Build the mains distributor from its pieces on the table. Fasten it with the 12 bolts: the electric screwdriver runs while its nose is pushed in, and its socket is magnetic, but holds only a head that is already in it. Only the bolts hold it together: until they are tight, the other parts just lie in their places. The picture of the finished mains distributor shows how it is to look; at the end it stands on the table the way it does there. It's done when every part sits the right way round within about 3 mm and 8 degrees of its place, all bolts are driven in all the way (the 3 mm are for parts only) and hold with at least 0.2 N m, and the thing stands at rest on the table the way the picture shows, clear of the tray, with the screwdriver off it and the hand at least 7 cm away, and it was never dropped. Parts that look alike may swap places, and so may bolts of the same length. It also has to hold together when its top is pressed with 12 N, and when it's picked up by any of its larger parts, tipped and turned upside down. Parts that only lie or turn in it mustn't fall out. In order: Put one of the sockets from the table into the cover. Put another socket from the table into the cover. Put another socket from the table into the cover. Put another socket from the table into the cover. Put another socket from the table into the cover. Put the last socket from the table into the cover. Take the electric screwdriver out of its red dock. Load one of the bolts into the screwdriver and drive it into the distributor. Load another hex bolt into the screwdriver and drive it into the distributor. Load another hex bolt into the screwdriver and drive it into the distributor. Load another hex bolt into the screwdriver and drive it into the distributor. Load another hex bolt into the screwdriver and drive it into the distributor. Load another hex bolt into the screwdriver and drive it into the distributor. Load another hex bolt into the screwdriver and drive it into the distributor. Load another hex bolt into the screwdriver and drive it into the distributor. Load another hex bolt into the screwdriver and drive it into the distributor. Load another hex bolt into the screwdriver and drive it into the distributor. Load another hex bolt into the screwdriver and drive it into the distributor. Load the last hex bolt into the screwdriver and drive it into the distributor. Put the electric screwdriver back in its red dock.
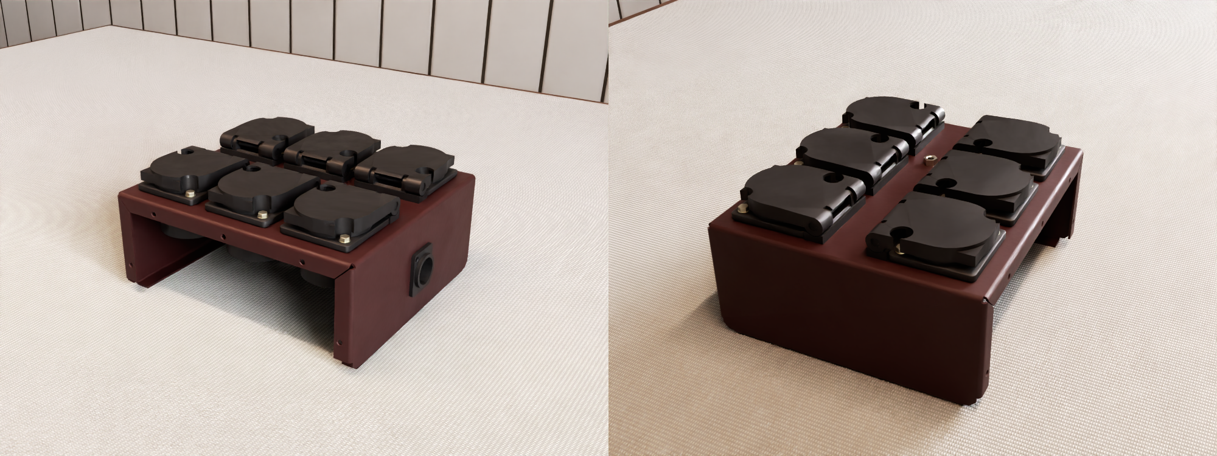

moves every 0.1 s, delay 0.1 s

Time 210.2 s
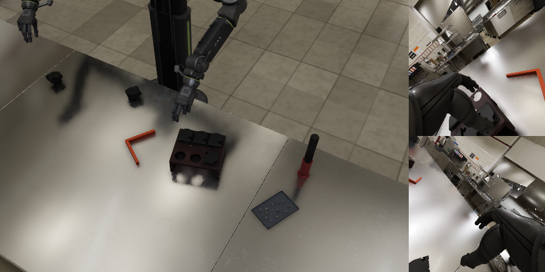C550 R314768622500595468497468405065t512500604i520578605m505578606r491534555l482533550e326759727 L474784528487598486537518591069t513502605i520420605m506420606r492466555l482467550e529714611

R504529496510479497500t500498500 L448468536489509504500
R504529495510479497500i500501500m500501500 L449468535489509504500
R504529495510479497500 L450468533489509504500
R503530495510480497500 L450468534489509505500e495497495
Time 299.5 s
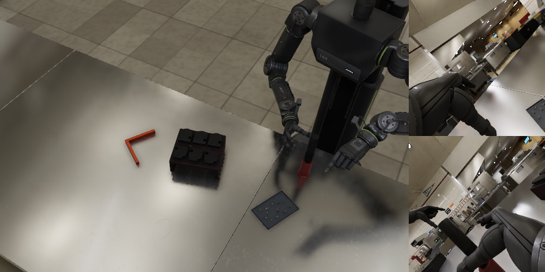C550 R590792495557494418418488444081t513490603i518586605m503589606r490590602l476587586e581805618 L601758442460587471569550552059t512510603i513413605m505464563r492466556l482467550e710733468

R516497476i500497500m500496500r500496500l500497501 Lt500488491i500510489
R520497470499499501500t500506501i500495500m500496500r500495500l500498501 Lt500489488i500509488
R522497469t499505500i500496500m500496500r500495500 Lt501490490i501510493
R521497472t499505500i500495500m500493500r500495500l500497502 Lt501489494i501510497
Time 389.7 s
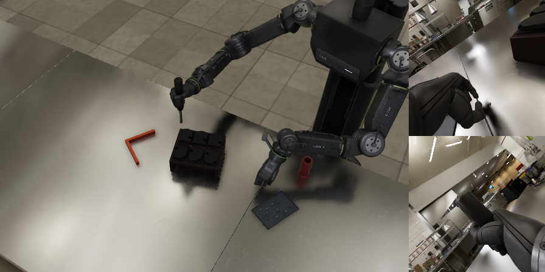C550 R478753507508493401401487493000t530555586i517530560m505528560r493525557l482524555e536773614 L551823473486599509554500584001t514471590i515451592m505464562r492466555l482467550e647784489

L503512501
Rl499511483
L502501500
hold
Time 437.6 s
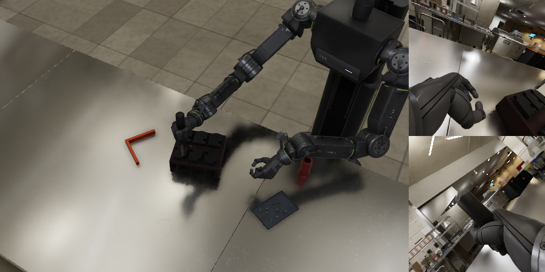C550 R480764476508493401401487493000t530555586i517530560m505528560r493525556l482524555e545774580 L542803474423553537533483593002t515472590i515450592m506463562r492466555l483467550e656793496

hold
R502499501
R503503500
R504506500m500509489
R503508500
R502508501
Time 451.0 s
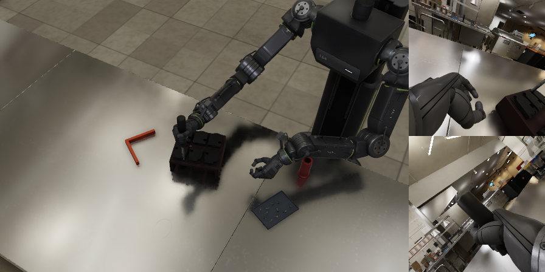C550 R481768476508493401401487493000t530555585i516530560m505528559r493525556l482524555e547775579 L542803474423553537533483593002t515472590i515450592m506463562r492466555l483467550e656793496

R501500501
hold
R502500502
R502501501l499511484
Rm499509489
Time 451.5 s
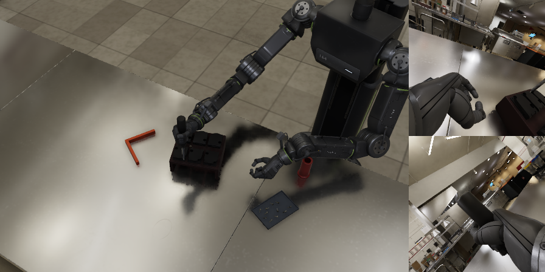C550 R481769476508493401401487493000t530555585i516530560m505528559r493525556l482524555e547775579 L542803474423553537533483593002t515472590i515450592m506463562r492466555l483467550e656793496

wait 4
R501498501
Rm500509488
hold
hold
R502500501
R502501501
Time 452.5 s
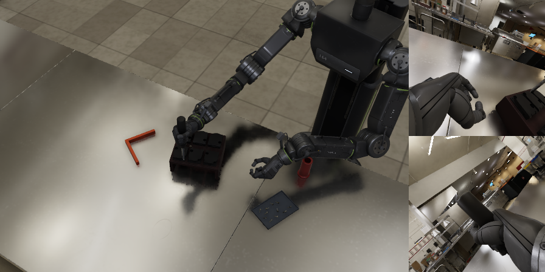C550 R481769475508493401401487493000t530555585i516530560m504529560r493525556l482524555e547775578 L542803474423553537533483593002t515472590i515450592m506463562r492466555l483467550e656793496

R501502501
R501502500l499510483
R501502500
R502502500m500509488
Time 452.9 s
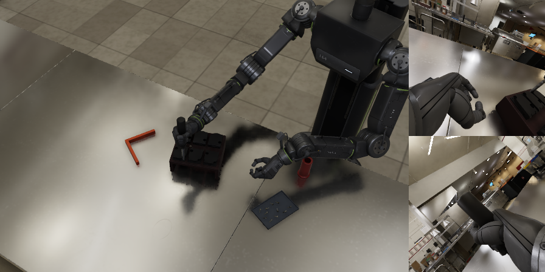C550 R481770475508493401401487493000t530555585i516530560m504529560r493525556l482524555e547775578 L542803474423553537533483593002t515472590i515450592m506463562r492466555l483467550e656793496

R502503500
hold
R501503501i502507486
hold
hold
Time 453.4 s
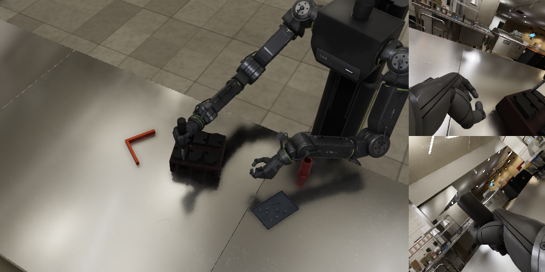C550 R481771475509494401401486492000t530555585i517530560m505529560r493525556l482524555e547775578 L542803474423552537533483593002t515472590i515450592m506463562r492466555l483467550e656793496

R501503501
hold
R501503501
hold
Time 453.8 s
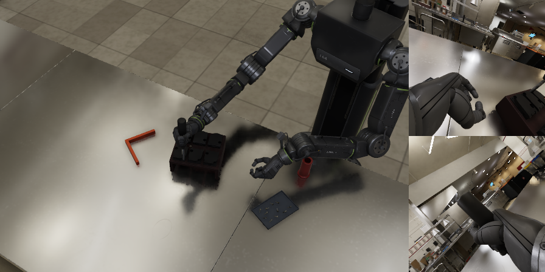C550 R481771475509494401401486492000t530555585i517530560m505529560r493525556l482524555e548775578 L542803474423552537533484593002t515472590i515450592m506463562r492466555l483467550e656793496

hold
hold
hold
hold
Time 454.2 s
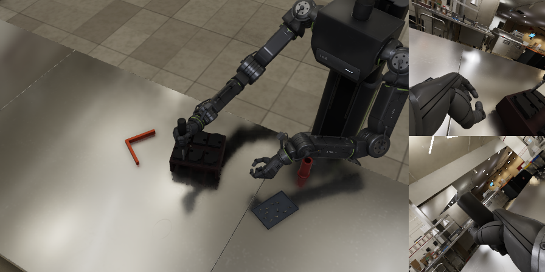C550 R481771475509494401401486492000t530555585i517530560m505529560r493525556l482524555e548775577 L542803474423552537533483593002t515472590i515450592m506463562r492466555l483467550e656793496

R501503501m500508487
hold
hold
hold
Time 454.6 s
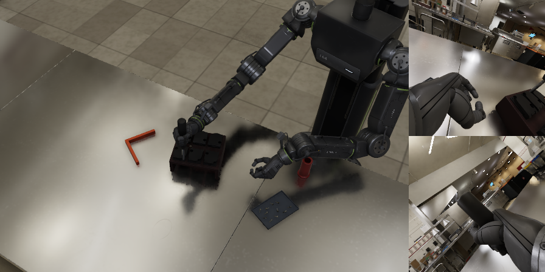C550 R481771475509494401401486492000t530555585i517530560m505528559r493525556l482524555e548775577 L542803474423552537533484593002t515472590i515450592m506463562r492466555l483467550e656793496

Ri501507486
R501503501
hold
Rm500509488
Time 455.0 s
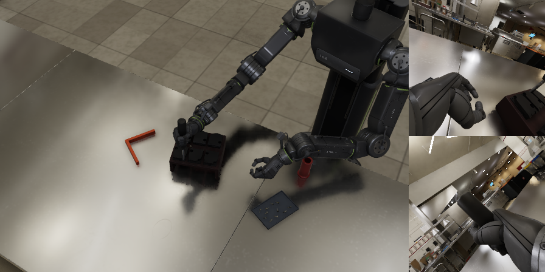C550 R481771475509495401401486492000t530555585i516530560m505528559r493525556l482524555e548775577 L542803474423552537533483593002t515472590i515450592m506463562r492466555l483467550e656793496

Rl499511482
hold
R501503501
hold
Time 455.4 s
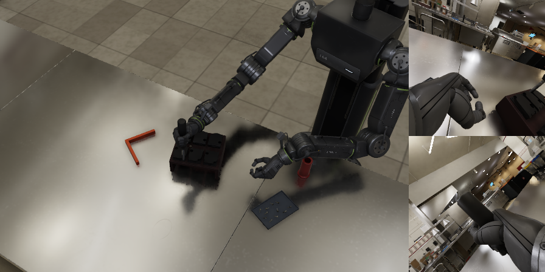C550 R481771475509495401401486492000t530555585i516530560m505528559r493525556l482524555e548775577 L542803474423552537533483593002t515472590i515450592m506463562r492466555l483467550e656793496

hold
hold
hold
hold
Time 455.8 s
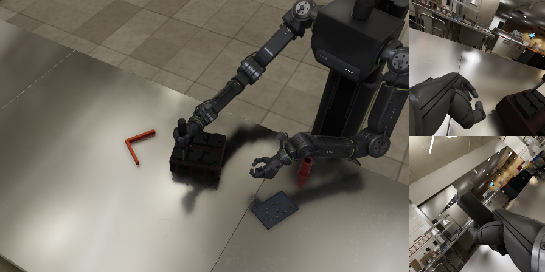C550 R481772475509495401401486492000t530555585i516530560m505528559r493525556l482524555e548775577 L542803474423552537533484593002t515472590i515450592m506463562r492466555l483467550e656793496

hold
R501503502
hold
hold
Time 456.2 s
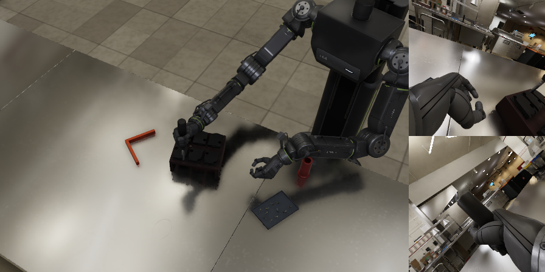C550 R481772475509495401401486492000t530555585i516530560m505528559r493525556l482524555e548775577 L542803474423552537533484593002t515472590i515450592m506463562r492466555l483467550e656793496

hold
R501503501
hold
R501503501
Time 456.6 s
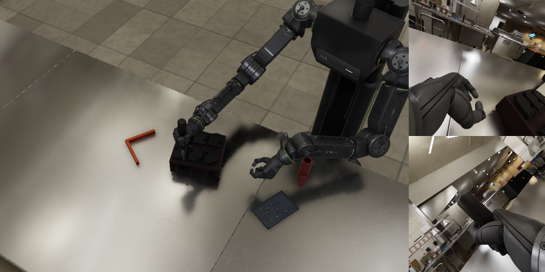C550 R481772475509494401401486492000t530555585i516530560m505528559r493525556l482524555e548775577 L542803474423552537533484593002t515472590i515450592m506463562r492466555l483467550e656793496

hold
hold
hold
Rr498512486l499511483
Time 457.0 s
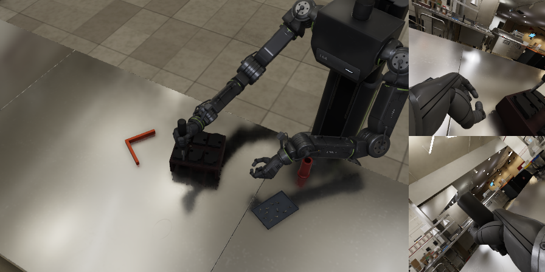C550 R481772475509494401401486492000t530555585i516530560m505528559r493525556l482524555e548775577 L542803474423552537533484593002t515472590i515450592m506463562r492466555l483467550e656793496

hold
hold
hold
hold
hold
hold
hold
Rm499509489
hold
Rt499506496r499512486
hold
hold
Rm500509488
hold
hold
hold
hold
hold
Rt498506497
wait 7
Rl499511484
Ri502508487
hold
hold
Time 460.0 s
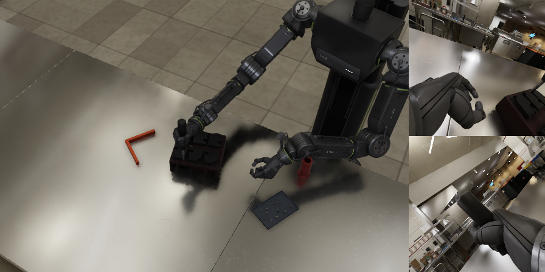C550 R481772475509495401401486492000t530555586i517530560m505529560r493525556l482524555e548775577 L542803474423552537533484593002t515472590i515450592m506463562r492466555l483467550e656793496

hold
Rt497506496
hold
hold
Rr498512487
Ri501507486
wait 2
Rl498510483
hold
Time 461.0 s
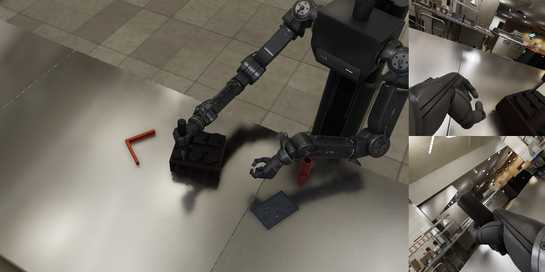C550 R481772475509495401401486492000t530555586i516530560m505529560r492525557l482524555e548775577 L542803474423552537533484593002t515472590i515450592m506463562r492466555l483467550e656793496

Rt498505497r499512486
hold
hold
Rl499510483
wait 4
Rm500508487
hold
Rl500511482
hold
hold
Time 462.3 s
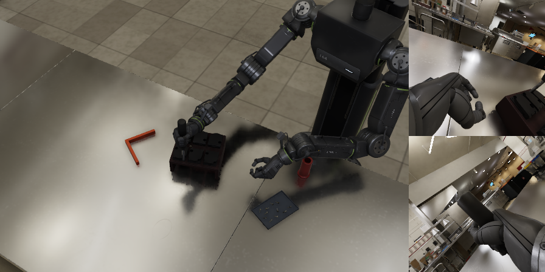C550 R481772475509495401401486492000t530555586i516530560m505528560r493525557l482524555e548775577 L542803474423552537533484593002t515472590i515450592m506463562r492466555l483467550e656793496

hold
Rt499504497
hold
Rr498511485l499510483
hold
Rm500509488
Rl499510483 L501501499499499499500
L503502496499498496500
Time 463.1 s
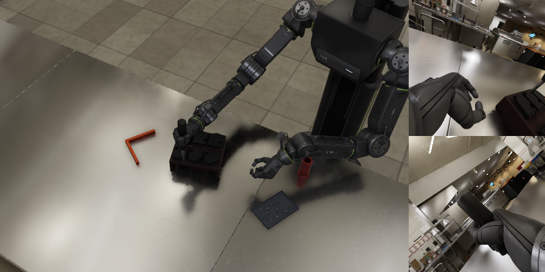C550 R481772475509495401401486492000t530555585i517530560m505528559r492525556l482524555e548775577 L542803474423552537533484593002t515472590i515450592m506463562r492466555l483467550e656793496

L506505493498496492500
L509507488497493487500
L511509485496491483500t500499500
L512511482496489481500e488491492
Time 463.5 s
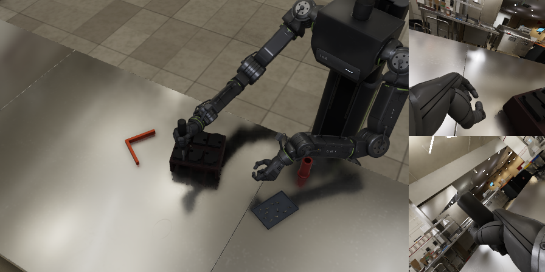C550 R481772475509495401401486492000t530555585i517530560m505528560r492525556l482524555e548775577 L544805471427561531526483595002t515472590i515450592m506463562r492466555l483467550e655793496

L513512481496489479500
L514513480495488479500
Rr499512486 L514513480495489478500t500499500i500501500
L514513480495489478500t500498499i500502499m500500498r500500499l500500498e483484490
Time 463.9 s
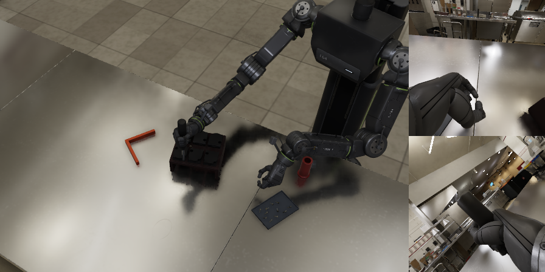C550 R481772475509495401401486492000t530555585i517530560m505528560r492525556l482524555e548775577 L548810464440578519510483598002t515471590i515450592m506463562r492466555l483467550e651790493

L513512482496489480500t500500501i500501500m499500500r500500501l500501500e483481487
L508509487496491483500e486474479
L507508488497493486500t500501501l500500501e490456462
Rt498505498 L509508487497493486500m500500501e490446458
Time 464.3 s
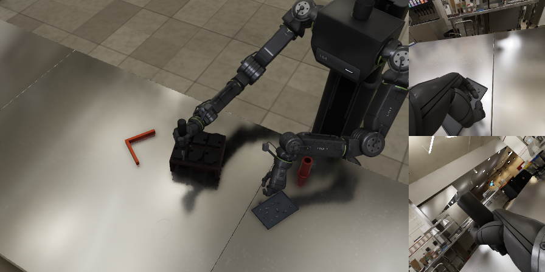C550 R481772475509495401401486492000t530555585i517530560m505528560r493525556l482524555e548775577 L552814458457590509496488599001t515470591i515451591m505463562r492467556l482468550e646784489

Rl498510483 L513511482497491484500e484438462
L515513479497490481500e474440476
L514514478496489481500e468450490
Rm499509488 L513515480496490482500e466464503
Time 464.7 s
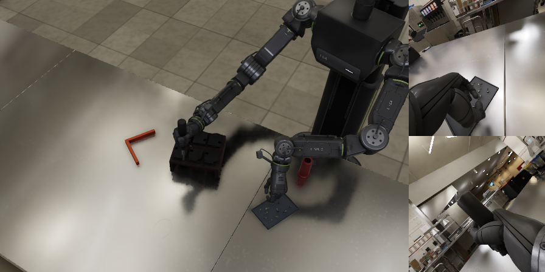C550 R481772475509495401401486492000t530554586i517530560m505528560r493525556l482524555e548775577 L556819453473596502484493599001t515471591i515451592m505463562r492466556l482467550e641766477

Rl499511483 L509516486497493487500e472480509
L506516492499496492500e479490510
L503513497499498496500
hold
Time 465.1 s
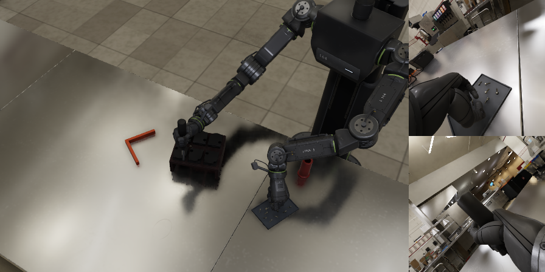C550 R481772475509495401401486492000t530554586i517530560m504528560r493525556l482524555e548775577 L560825448487599498476499597001t515471591i515451592m505463562r492466556l482467550e632757478

R501500502t498506496
R501497502m500509488 L501500501
R501494502l499511482
R501492502
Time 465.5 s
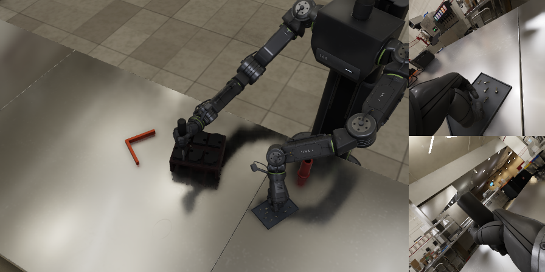C550 R481771475509495401401486492000t530555586i516530560m504528560r493525556l482524555e548775577 L560826448488599497475500597001t515471591i515451592m505463562r492466556l482467550e631757479

R501485502
R502474502
R504460502
R504451501500500499500
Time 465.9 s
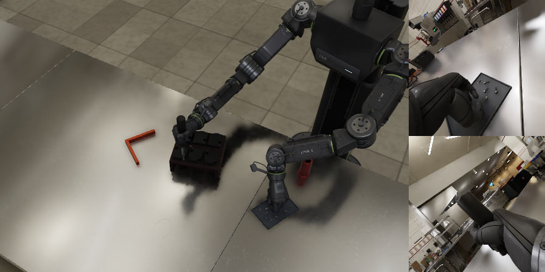C550 R481766475508493401401487493000t530555586i516530560m504528560r493525556l482524555e547775579 L560826448488599497475500597001t515471591i515451592m505463562r492466556l482467550e631757479

R510452498499500493500e481483511
R518460494497500486500
R527474493497499480500
R532484492496499477500r498512486e498499501
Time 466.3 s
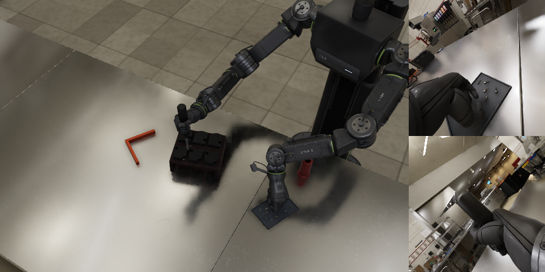C550 R484752474507490401400496493000t530555586i516530560m504528560r493525556l482524555e542771583 L560826448488599497475500597001t515471591i515451592m505463562r492466556l482467550e631757479

R533492491496499476500
R533497490496500476500
R532500489496500476500e511507490
R533502490496500476500
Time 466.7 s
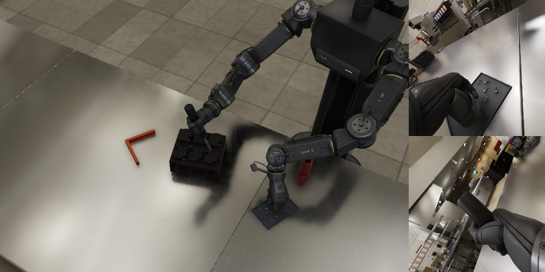C550 R494749471504483401403523492000t530555586i516530560m504528560r492525556l482524555e543772583 L560826448488599497475500597001t515471591i515451592m505463562r492466556l482467550e631757479

R532506491496499476500e519514486
R532510492496499476500
R530523492496499477500r499512486
R528535492497500478500
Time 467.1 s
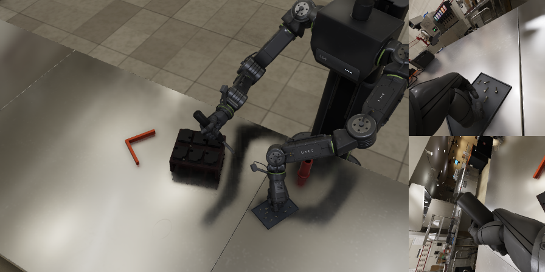C550 R505752468499478402413549490000t530555586i516530560m504528559r492525556l482524555e548777579 L560826448488599497475500597001t515471591i515451592m505463562r492466556l482467550e631757479

R522546494498500483500
R514550496499500489500
R507544499499500494500m500509489
R504534500i502507485
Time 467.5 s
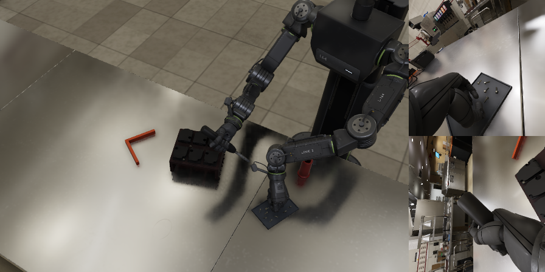C550 R511767466495476403424564488000t530555586i516530560m504528559r493525556l482524555e558785577 L560826448488599497475500597001t515471591i515451592m505463562r492466556l482467550e631757479

R503519501l499511483
R502508501501500500500
hold
R501499501t498505497
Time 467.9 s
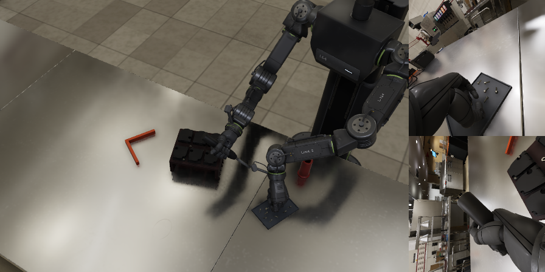C550 R512774466494475403425565488000t530555586i517530560m505528560r493525556l482524555e561788577 L560826448488599497475500597001t515471591i515451592m505463562r492466556l482467550e631757479

hold
hold
hold
hold
Ri501507486
hold
hold
hold
hold
Rm500509488
hold
hold
hold
Rr499512487
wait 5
Ri502507486
hold
hold
L500500501500497500500e492498505
L498501500500495500500
L497501500500493500500
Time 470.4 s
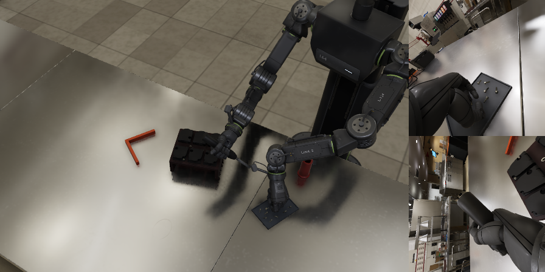C550 R512774466494476403425565488000t530555586i517530560m505528560r493525557l482524555e561788577 L560826448488599497475500597001t515471591i515451592m505463562r492466556l482467550e631757479

L496501499500493500500e484498513
Rr498512486 L497502500500493500500
L497503499500494501500
L499506500
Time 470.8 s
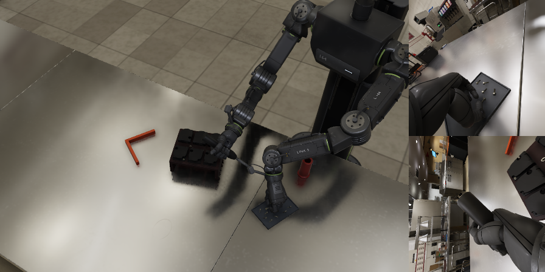C550 R512774466494476403425565488000t530555586i517530560m505528560r493525556l482524555e561788577 L558827447489599496467500594001t515471591i515451592m505463562r492466556l482467550e626756482

Ri501507486 L500508501500498500500
Rr499512486 L501507501
Rt498504497 L501504501
L502502501
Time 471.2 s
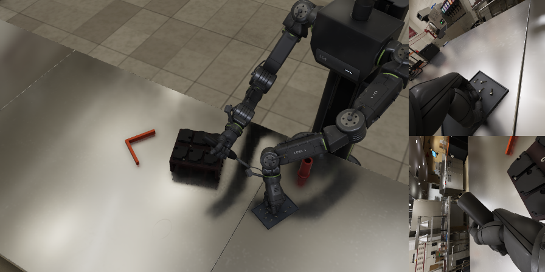C550 R512774466494476403425565488000t530555586i516530560m505528560r492525556l482524555e561788577 L557830447489599496464499593001t515471591i515451592m505463562r492466556l482467550e624758485

L502502501
hold
Li500499500
hold
hold
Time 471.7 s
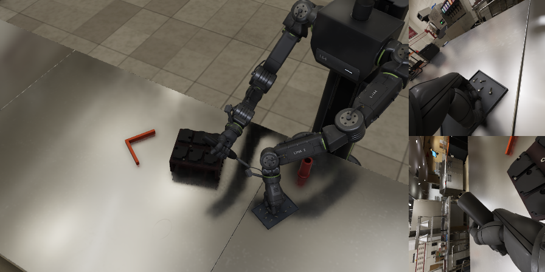C550 R512774466494475403425565488000t530555585i516530560m505528560r493525556l482524555e561788577 L557830447489599496464500593001t515470590i515451591m505463562r492466556l482467550e623758486

Lt499501501
Li499500501
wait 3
L502501501t499502501
Lt499498501i500503501
Lt500496501i501504501
L502501501i500505500
Lt500496500i500505500
Rt498504498 Lt500501500i500502500
Lt500499499i500502499m500500499r500500499
